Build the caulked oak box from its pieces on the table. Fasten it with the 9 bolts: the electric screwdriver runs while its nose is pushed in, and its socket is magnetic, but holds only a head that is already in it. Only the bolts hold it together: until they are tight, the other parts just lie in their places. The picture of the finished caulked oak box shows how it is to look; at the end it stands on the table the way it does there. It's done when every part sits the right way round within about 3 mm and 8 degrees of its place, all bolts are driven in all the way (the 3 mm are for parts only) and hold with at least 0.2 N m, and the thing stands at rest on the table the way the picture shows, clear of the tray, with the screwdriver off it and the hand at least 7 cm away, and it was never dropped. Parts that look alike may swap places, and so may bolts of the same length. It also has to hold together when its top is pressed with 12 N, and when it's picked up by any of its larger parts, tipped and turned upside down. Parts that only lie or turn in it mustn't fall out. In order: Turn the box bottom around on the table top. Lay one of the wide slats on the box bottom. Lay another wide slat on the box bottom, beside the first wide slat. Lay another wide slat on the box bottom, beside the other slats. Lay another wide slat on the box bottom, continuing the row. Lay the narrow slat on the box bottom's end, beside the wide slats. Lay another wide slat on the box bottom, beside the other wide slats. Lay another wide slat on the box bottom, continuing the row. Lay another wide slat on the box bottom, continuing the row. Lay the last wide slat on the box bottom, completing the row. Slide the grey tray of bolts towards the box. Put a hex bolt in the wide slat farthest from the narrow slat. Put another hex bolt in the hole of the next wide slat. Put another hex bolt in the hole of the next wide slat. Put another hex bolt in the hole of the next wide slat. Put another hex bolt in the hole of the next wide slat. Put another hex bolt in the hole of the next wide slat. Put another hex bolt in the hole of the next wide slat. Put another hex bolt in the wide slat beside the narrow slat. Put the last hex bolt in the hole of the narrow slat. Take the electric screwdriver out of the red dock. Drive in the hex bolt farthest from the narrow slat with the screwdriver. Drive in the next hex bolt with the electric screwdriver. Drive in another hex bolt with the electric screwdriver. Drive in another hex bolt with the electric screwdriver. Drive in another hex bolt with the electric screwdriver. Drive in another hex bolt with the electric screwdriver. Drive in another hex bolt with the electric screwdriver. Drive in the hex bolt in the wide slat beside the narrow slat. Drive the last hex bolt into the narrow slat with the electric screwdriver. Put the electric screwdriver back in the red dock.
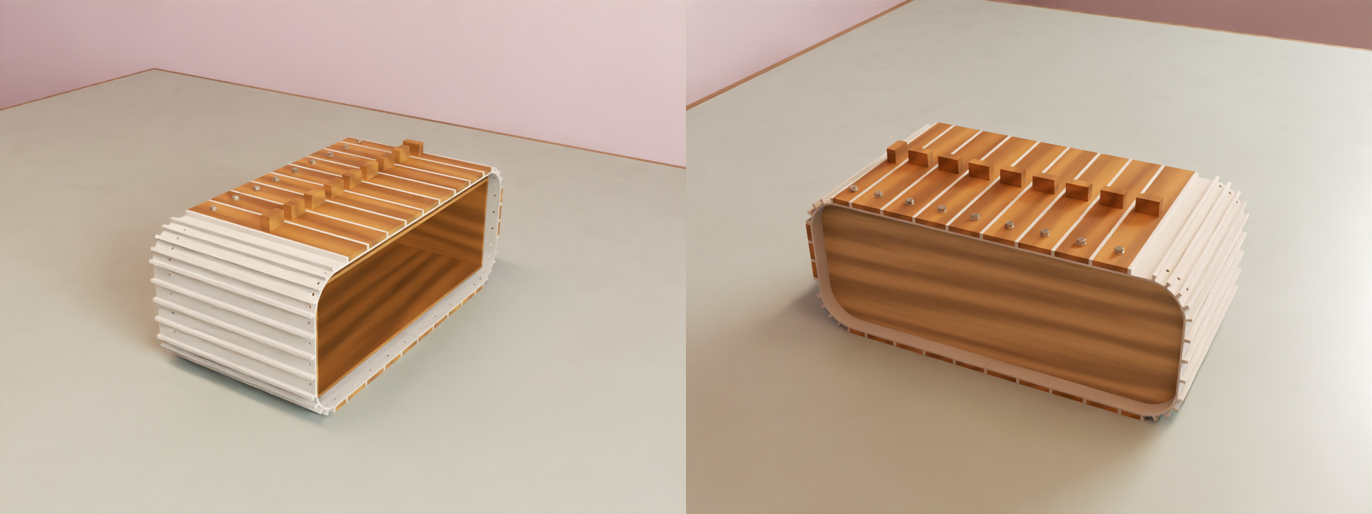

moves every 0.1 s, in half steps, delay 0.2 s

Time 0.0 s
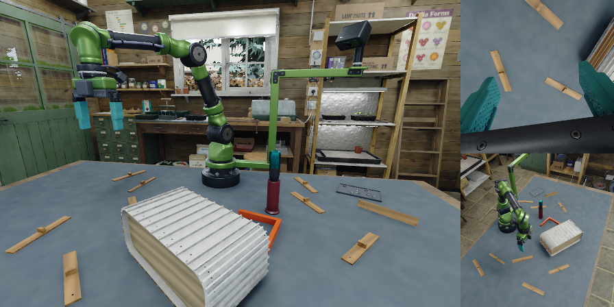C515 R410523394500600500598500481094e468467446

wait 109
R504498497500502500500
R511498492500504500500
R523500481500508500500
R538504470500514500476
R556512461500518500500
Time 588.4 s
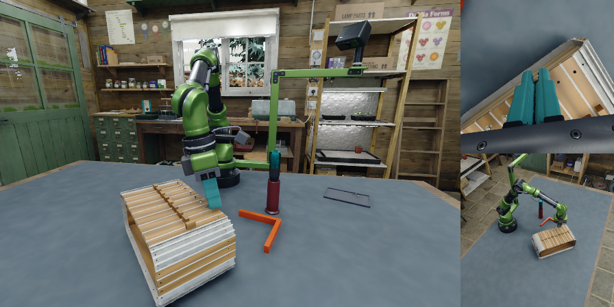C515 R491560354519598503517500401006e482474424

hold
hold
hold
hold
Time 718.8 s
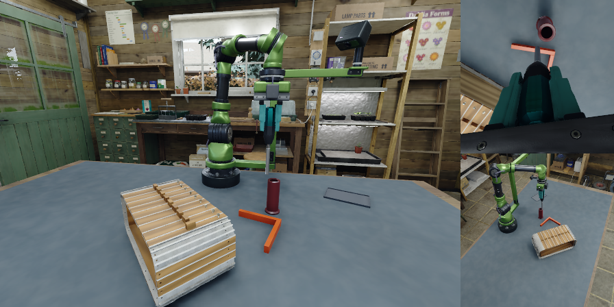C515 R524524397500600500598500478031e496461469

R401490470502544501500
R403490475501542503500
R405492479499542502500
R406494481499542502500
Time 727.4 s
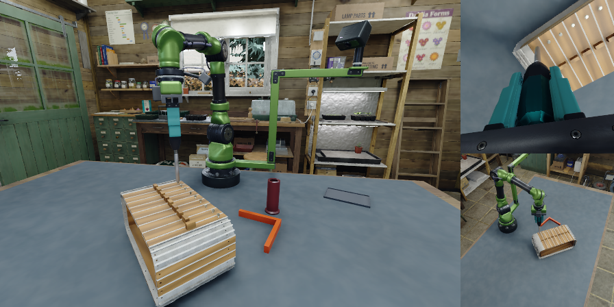C515 R463526387501600499522499403031e487461460

hold
R500508500
hold
R500508500
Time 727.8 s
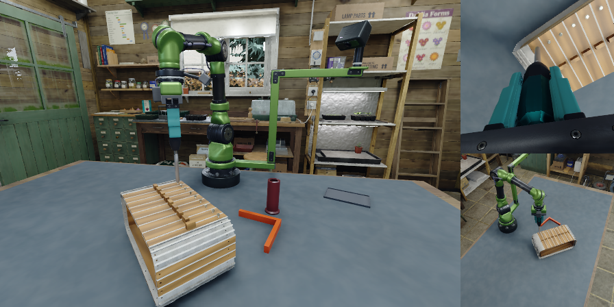C515 R463527387501600500522499403031e487461460

hold
R500508500
R500508500
R500510500
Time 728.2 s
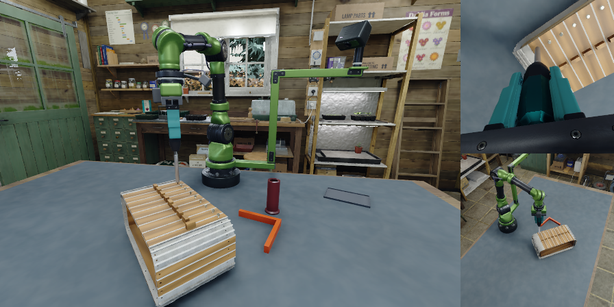C515 R463527387501600500522499403031e487461460

hold
hold
hold
R500510500
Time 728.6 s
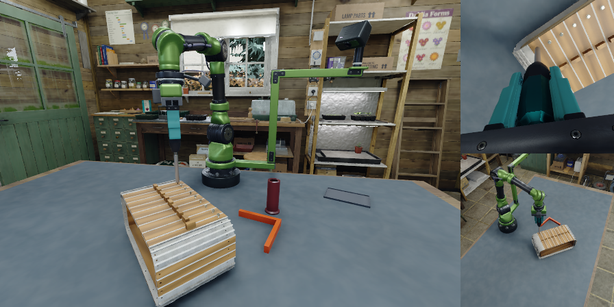C515 R463528387501600500522500403031e487461460

hold
hold
hold
hold
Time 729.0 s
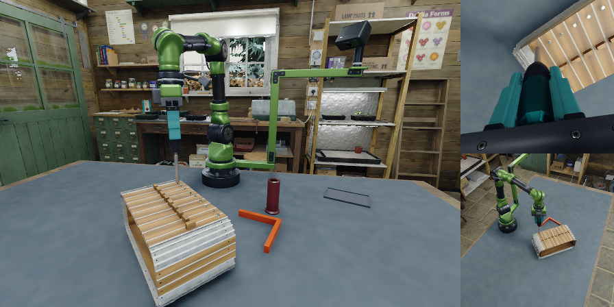C515 R463528387501600500522499403031e487461460

R502510501
hold
hold
R500510500
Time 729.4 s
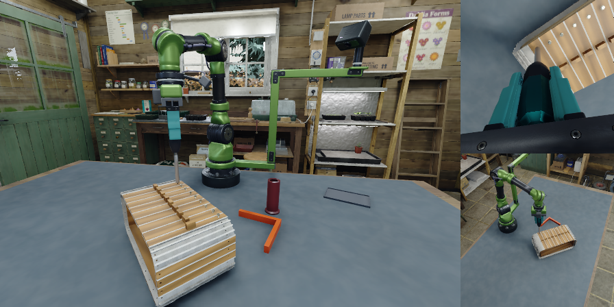C515 R463528387501600500522499403031e487461460

hold
R500510500
R500512500
hold
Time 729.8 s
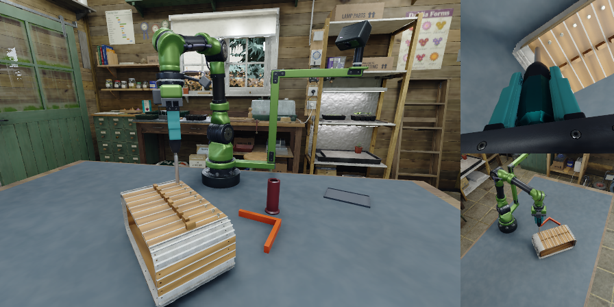C515 R463528387501600500522499403031e487461460

hold
hold
hold
hold
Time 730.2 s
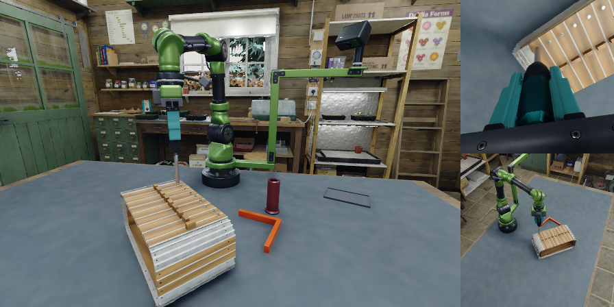C515 R463528387501600500522499403031e487461460

hold
hold
R500512500
hold
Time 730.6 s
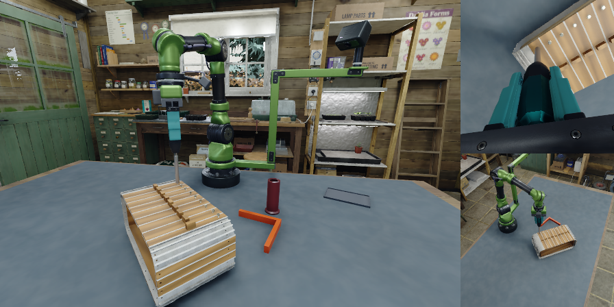C515 R463528387501600500522499403031e487461460

hold
hold
hold
hold
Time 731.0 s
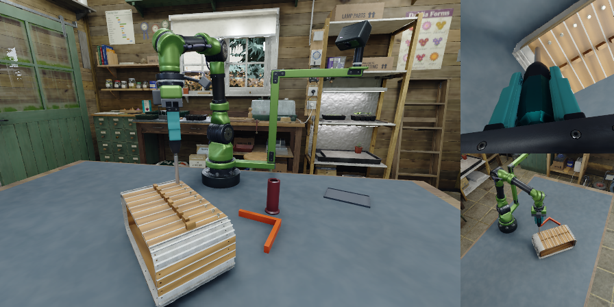C515 R463529387501600500522499403031e487461460

hold
R500512500
hold
hold
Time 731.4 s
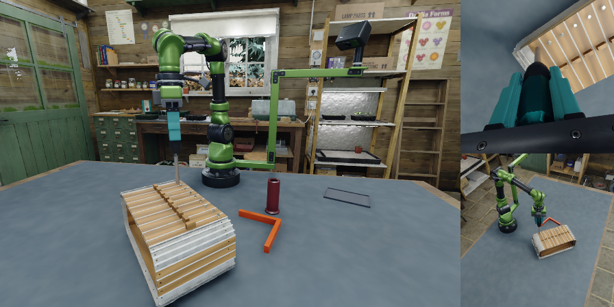C515 R463529387501600500522499403031e487461460

hold
hold
R502512501
hold
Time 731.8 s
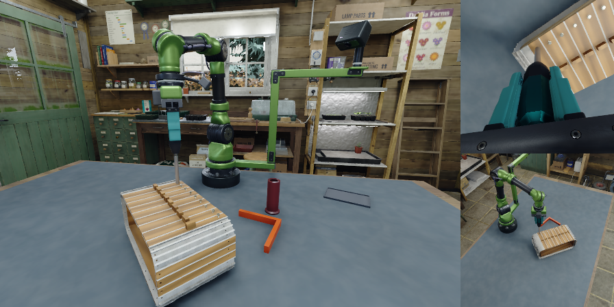C515 R463529387501600500522499403031e487461460

hold
R500512500
hold
hold
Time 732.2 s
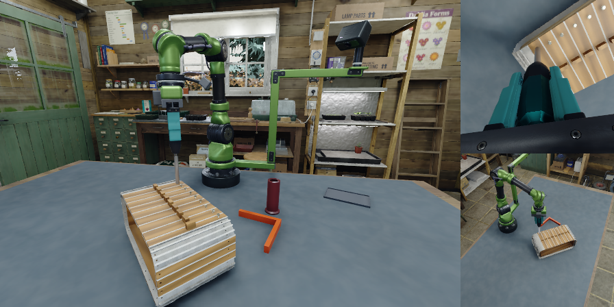C515 R463529387501600500524499403031e487461460

hold
hold
hold
hold
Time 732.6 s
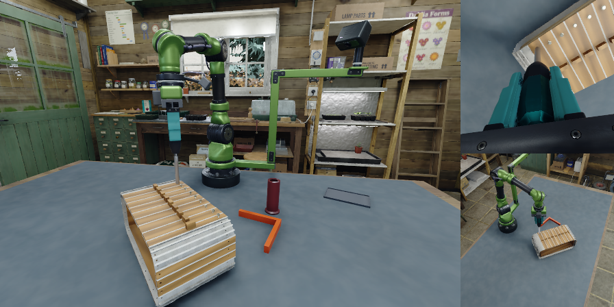C515 R463529387501600500522499403031e487461460

hold
hold
hold
hold
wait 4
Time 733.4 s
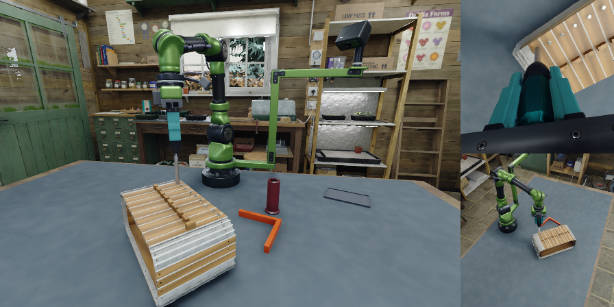C515 R463529387501600500522499403031e487461460

hold
hold
hold
hold
hold
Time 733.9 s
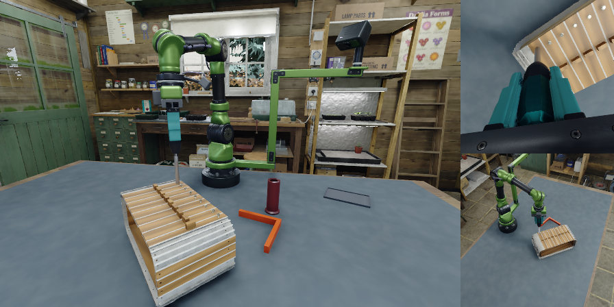C515 R463529387501600500522499403031e487461460

hold
hold
hold
hold
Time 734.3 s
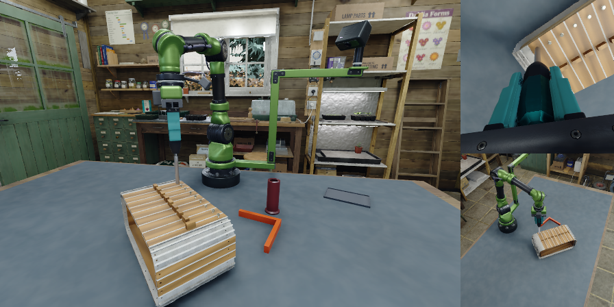C515 R463529387501600500522499403031e487461460

hold
hold
hold
hold
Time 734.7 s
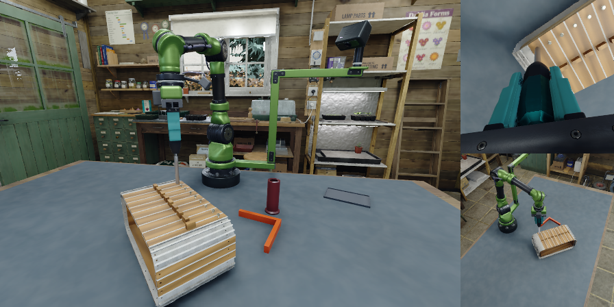C515 R463529387501600500522499403031e487461460

hold
hold
hold
hold
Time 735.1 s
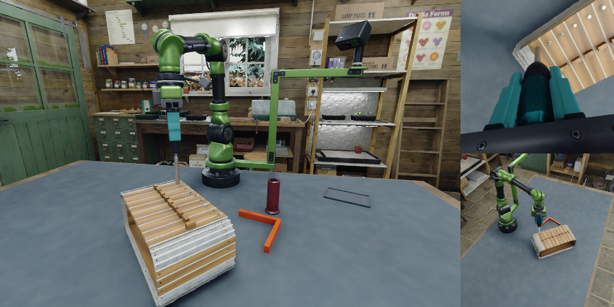C515 R463529387501600500522499403031e487461460

hold
hold
hold
hold
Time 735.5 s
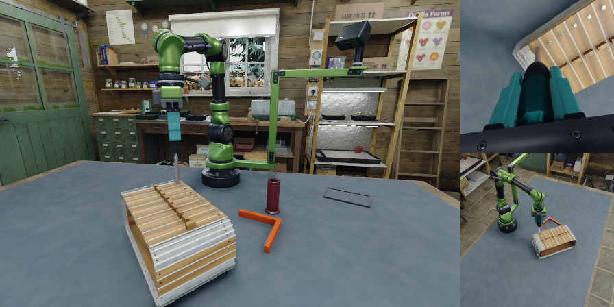C515 R463529387501600500522499403031e487461460

hold
hold
hold
hold
hold
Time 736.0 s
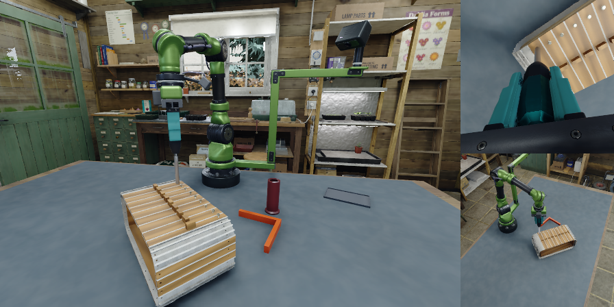C515 R463529387501600500522499403031e487461460

hold
R502490501500494500500
R502456501500484500500
R503454499501484498500
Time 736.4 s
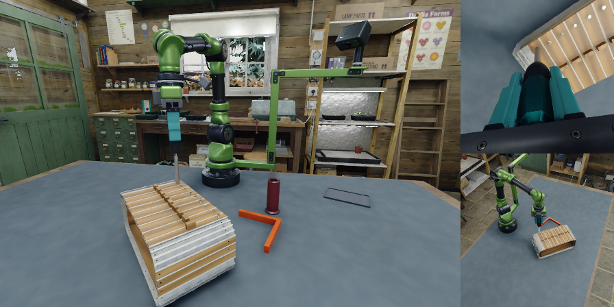C515 R463529387501600500523499403031e487461460

R505478494
R510502485
R514508478
R514508478
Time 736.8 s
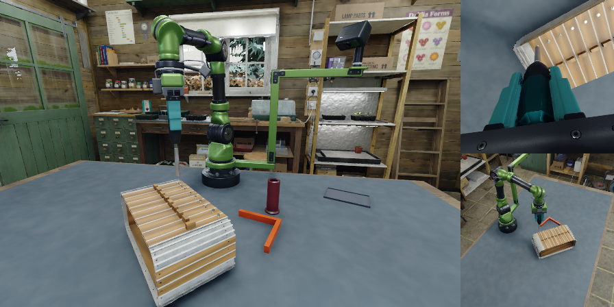C515 R464522386502600500531500405031e487461459

R511506483
R507504490
hold
hold
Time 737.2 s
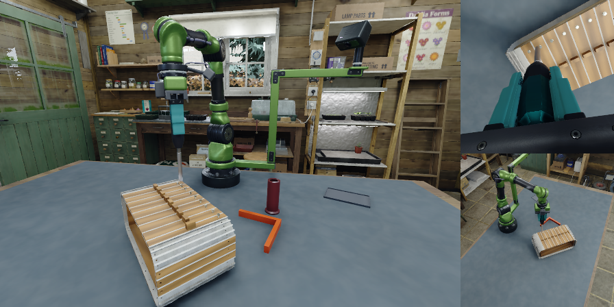C515 R466524382502600500531500405031e485461457

hold
hold
hold
hold
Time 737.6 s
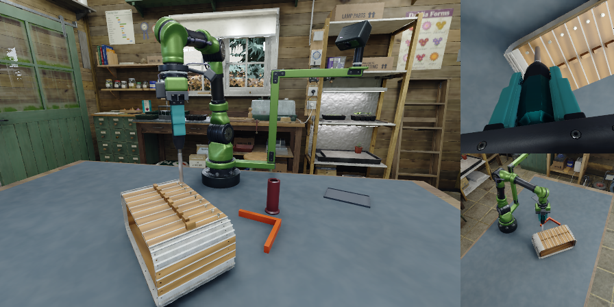C515 R467524382502600500531500405031e485461457

hold
hold
hold
hold
